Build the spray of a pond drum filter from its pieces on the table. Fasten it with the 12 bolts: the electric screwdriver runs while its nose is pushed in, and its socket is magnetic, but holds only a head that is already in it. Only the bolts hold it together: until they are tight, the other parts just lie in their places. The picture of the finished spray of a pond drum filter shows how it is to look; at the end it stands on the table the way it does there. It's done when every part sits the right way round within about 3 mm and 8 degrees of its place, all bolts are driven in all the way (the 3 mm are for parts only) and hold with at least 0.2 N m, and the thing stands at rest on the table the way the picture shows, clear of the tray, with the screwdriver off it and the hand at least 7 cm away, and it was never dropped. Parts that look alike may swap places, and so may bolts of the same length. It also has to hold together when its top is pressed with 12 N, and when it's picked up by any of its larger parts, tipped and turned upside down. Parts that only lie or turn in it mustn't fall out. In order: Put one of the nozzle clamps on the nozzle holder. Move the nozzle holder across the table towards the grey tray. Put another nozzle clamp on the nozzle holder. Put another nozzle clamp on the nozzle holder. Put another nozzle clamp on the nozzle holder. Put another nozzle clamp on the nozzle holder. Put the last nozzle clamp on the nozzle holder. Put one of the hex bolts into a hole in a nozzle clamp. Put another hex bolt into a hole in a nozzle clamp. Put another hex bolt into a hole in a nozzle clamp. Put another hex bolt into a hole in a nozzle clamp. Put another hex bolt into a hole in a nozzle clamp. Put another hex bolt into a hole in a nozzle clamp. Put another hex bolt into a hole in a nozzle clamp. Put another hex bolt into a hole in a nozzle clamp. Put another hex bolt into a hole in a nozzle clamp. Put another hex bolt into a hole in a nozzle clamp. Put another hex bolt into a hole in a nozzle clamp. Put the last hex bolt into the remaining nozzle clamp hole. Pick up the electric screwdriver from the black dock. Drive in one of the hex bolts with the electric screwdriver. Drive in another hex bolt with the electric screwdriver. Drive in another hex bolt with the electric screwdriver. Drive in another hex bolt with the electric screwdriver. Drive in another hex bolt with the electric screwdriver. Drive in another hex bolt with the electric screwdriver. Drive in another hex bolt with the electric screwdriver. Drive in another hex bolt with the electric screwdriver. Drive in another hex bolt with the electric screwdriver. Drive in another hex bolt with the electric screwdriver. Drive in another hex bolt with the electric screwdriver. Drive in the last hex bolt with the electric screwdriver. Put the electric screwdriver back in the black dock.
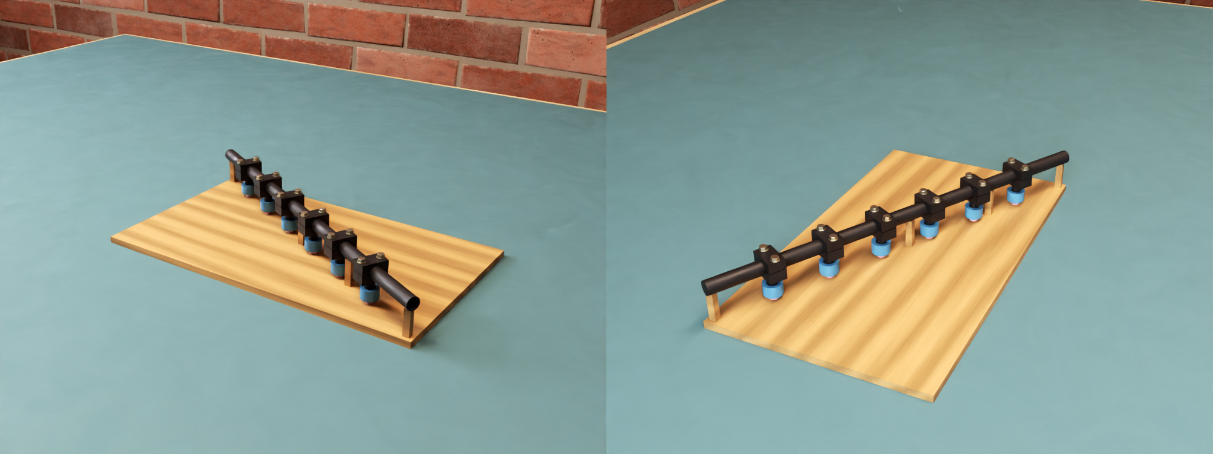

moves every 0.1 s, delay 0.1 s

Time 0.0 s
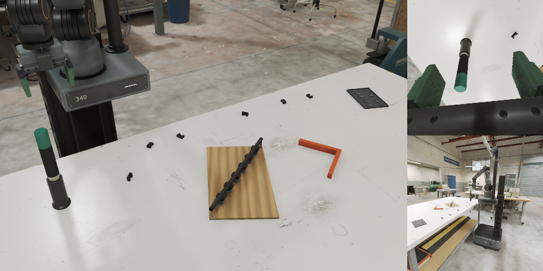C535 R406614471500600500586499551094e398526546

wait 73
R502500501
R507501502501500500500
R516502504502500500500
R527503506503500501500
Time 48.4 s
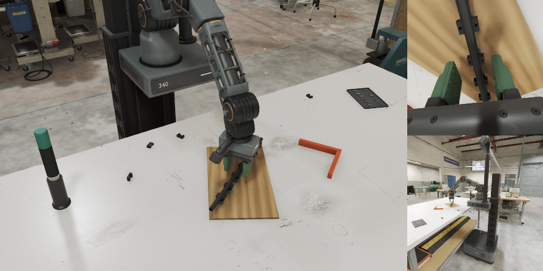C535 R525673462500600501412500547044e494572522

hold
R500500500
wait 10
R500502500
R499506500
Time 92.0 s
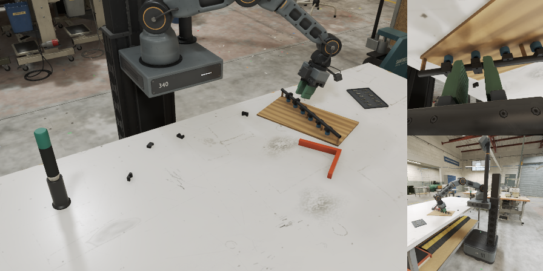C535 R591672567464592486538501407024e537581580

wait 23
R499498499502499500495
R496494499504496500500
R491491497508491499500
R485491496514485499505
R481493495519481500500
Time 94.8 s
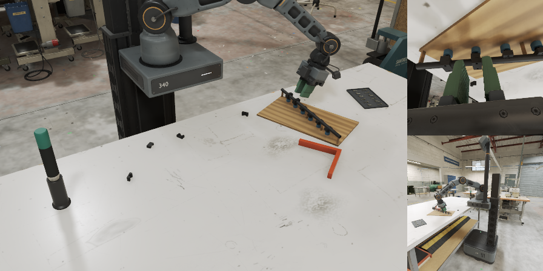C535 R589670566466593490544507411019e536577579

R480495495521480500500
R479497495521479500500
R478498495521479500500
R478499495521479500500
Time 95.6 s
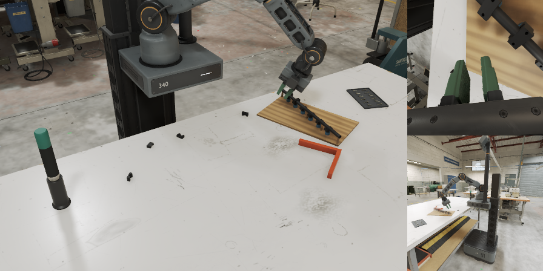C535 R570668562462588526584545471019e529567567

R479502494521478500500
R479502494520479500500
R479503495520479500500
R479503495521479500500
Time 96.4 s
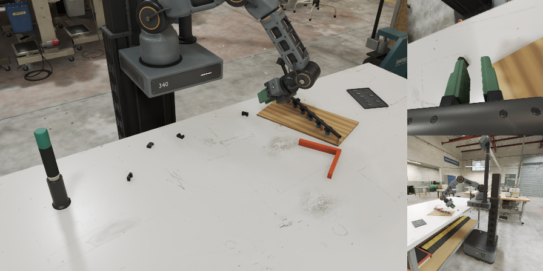C535 R552670557438565544576536555019e530575558

R478507495521478499500
R480507495519480500500
R482508496517482500500
R486508497514486500500
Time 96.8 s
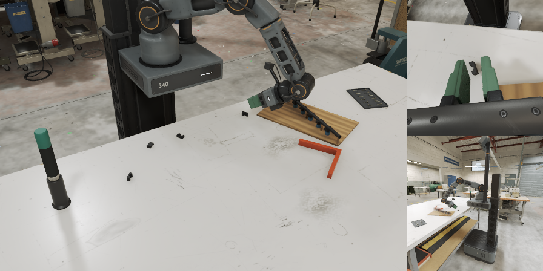C535 R543673555425552540554513583019e531581556

R491508499509491500500
R495507499504495500500
R498505499
hold
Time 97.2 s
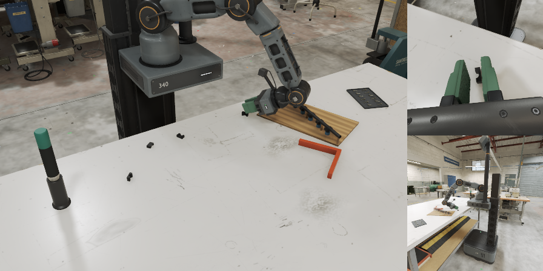C535 R538676554419547536540500592019e532585556

R500500500500500500500
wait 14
R500501500
R500503501
R500505501
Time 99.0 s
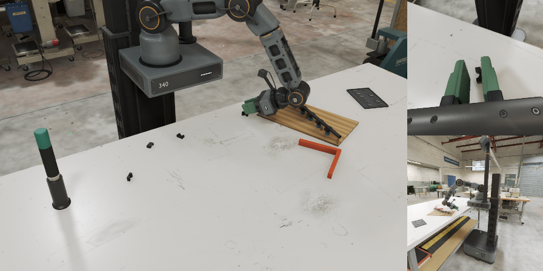C535 R538677554419547536540500592019e532585556

R500506501
R500507500
R500506500
R500505501
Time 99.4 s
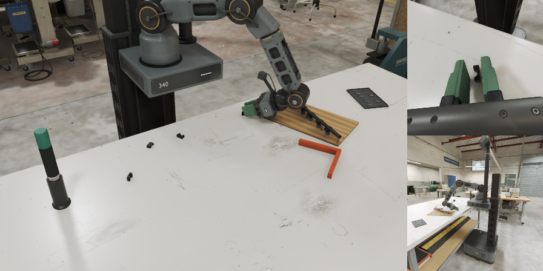C535 R538679554419547535540500592019e533588556

R500503501
R500501500
hold
R500500500500500500481
R500500500
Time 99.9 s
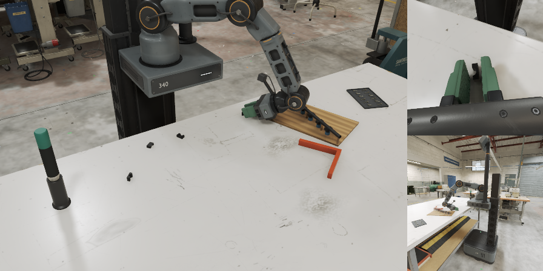C535 R538681554419547535540500592019e533589556

hold
hold
hold
hold
hold
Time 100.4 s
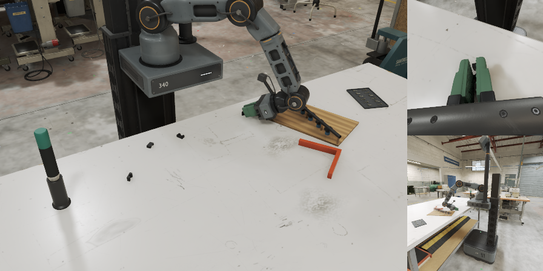C535 R538681554419547535540500592008e533589556

hold
R500498500
R500494500
R500491500
R499492500
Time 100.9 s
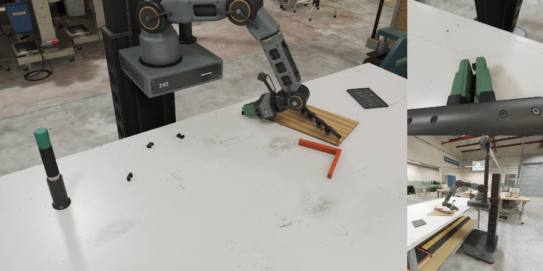C535 R538680554419547535540500592008e533588556

R500495500
R500498500
R500499500
hold
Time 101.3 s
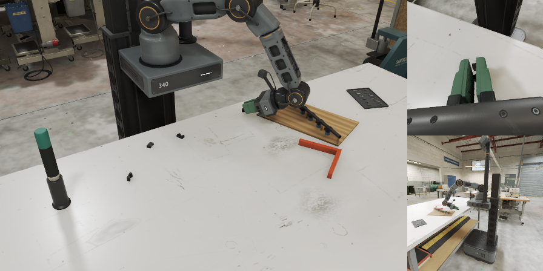C535 R538677554419547535540500592008e532586557

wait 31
R500497499
R499491498499501499500
R493485494498502497500
R483481486496504494500
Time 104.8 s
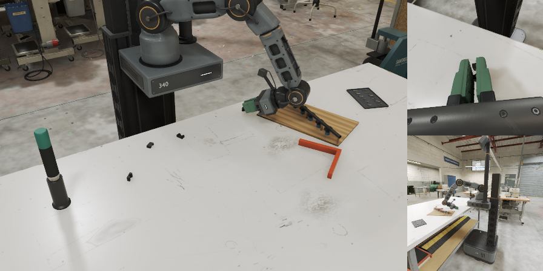C535 R538675554419547536540500591008e532584556

R474484476492506489500
R469495467487507484500
R469505462484507480500
R473511459481505477500
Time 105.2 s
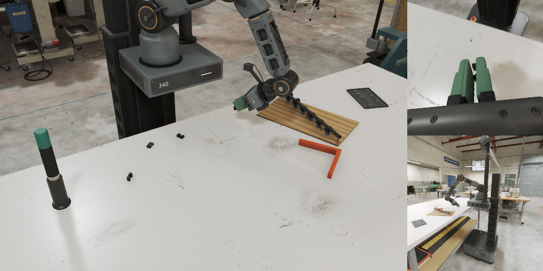C535 R528670544432564535549503587008e522567551

R478513458479504475500
R486513459479503475500
R493511462480502475500
R498507464481501475500
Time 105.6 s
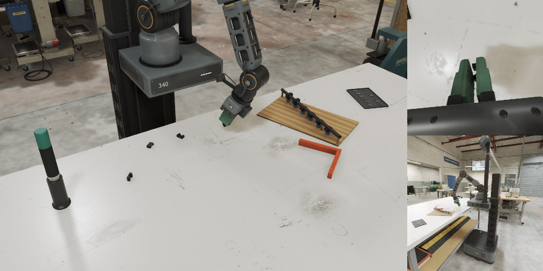C535 R518675526462591517557509582008e508555545

R502503466481501474500
R505499468481500473500
R506497471482499473500
R508495475483499473500
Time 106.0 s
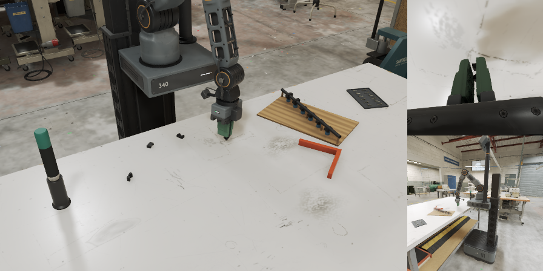C535 R518677511501599490562508578008e498549542

R508499483487499475500
R506508492493499482500
R502514499497500490500
R500513501499500496500
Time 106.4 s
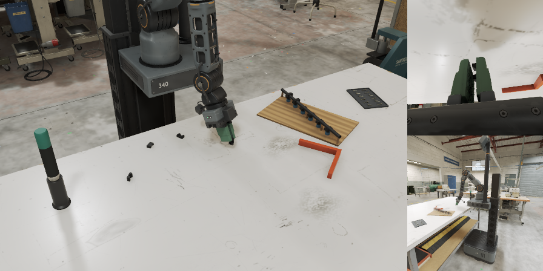C535 R521678504534590472563501578008e493551536

R499509501
hold
R500502500
R500501501
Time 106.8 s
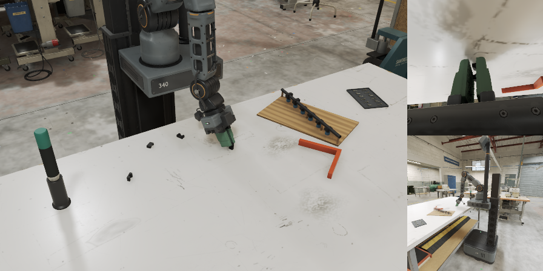C535 R521681504537588471563499578008e494555533

hold
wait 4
R501501500
R501503499
R501503499
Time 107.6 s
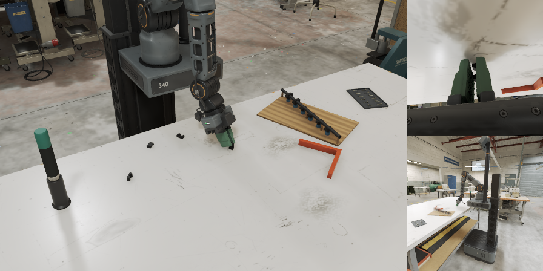C535 R521682504537588471563499578008e494555533

R500502499
R500500500
hold
hold
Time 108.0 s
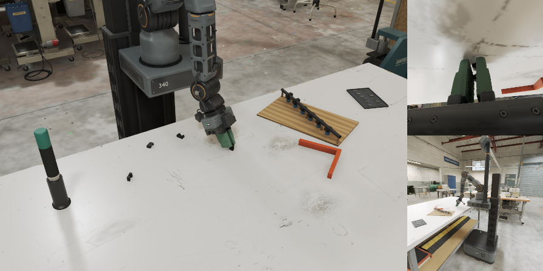C535 R521682504537588471563499578008e494555533

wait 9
R500500500500500500514
R500500499500500500512
hold
hold
hold
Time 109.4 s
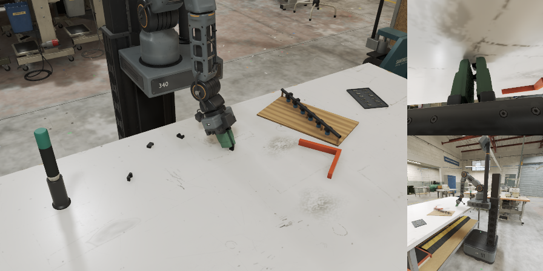C535 R521682504537588471563499578012e494555533

hold
hold
R500496501
R500489501500500500505
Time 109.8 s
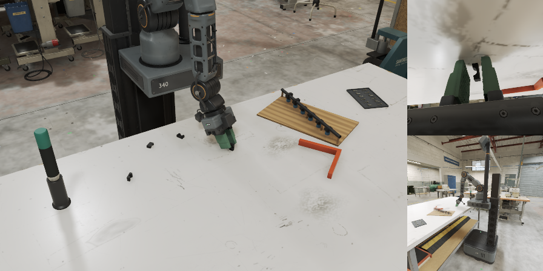C535 R521682504537588471563499578020e494555533

R498485503501496504500
R495484506501491510500
R491490510502486515500
R487500514503482520500
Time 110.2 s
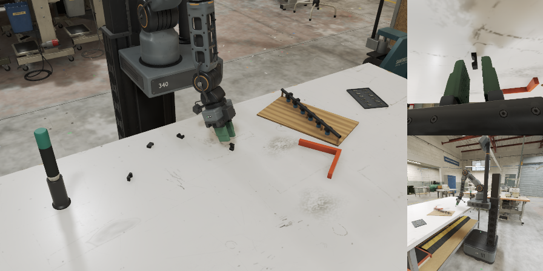C535 R520676506530592475555504583025e492550537

R485506513503481523500
R486506511503481523500
R486504508502481523500
R486503505501481523500
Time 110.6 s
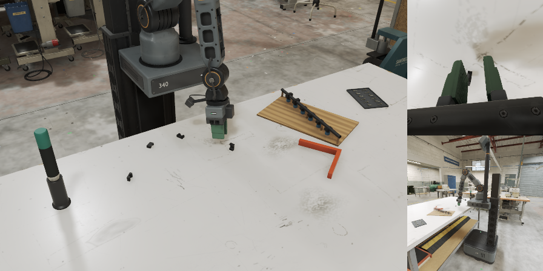C535 R513678511504599485525514596025e495548541

R487501502500482523500
R489499499500482523500
R492497496499481523500
R494495494497481523500
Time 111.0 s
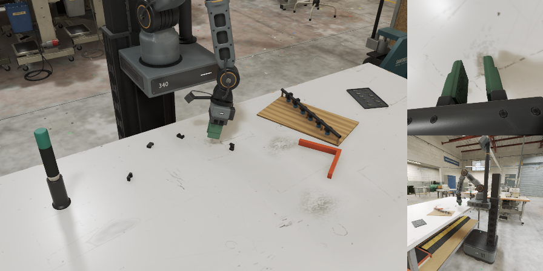C535 R508678512478596483496517598025e501551542

R497493491496482523500
R501492489495482523500
R505491488493482523500
R510490487492482524500
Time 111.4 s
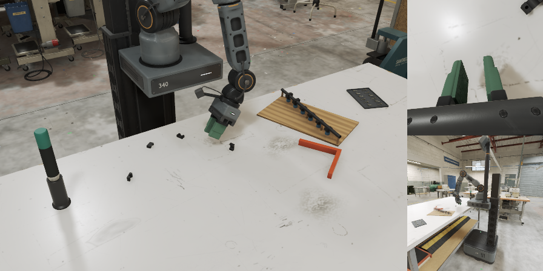C535 R507675507451580465459514590025e508555545

R516489487491482523500
R522489487490482523500
R525493490489483521500
R526498493490485518500
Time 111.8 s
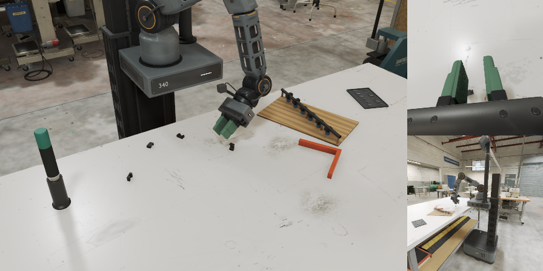C535 R515670502440553440432506573025e518563548

R519503497493489513500
R510507499497494507500
R503507500
hold
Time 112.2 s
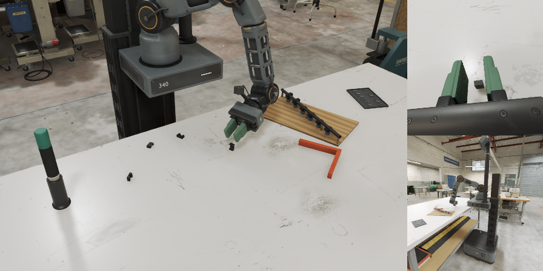C535 R522672501442538428422500563025e525573551

R500501500500500500500
R500501500
hold
hold
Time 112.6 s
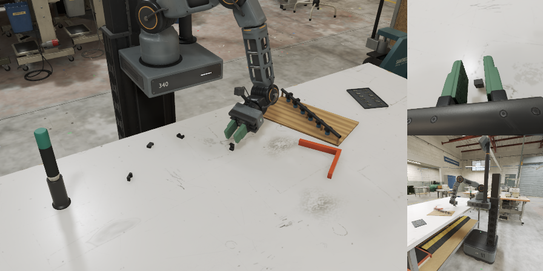C535 R522672501442538428422500563025e526574551

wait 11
R500502500
R500505500
R500507499
R500507499
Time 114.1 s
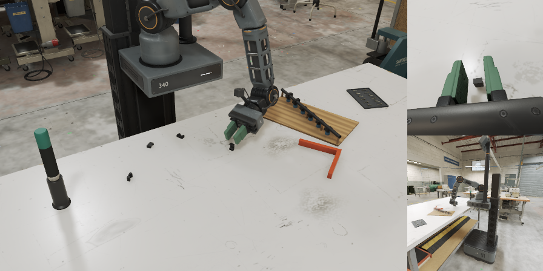C535 R522674501442538428422500563025e526575551

R500506499
R500505500
hold
R500501500
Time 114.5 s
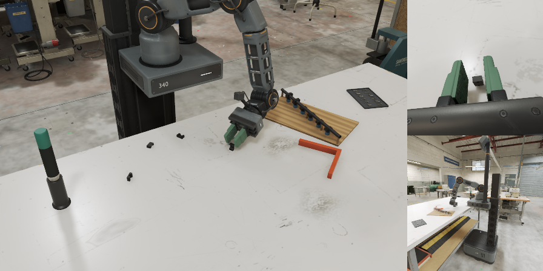C535 R522676501441538428422500563025e527577550

R500500500500500500475
hold
hold
hold
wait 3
